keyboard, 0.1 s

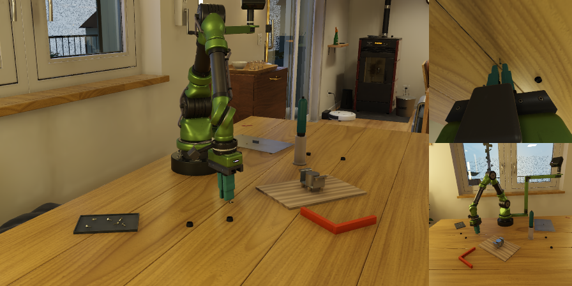R 35 455 1171, 6 100 4, 56 0 -83, 10. Camera 1244, 0 26 97, 100 -1 0

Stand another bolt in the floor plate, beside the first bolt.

> f3 s1
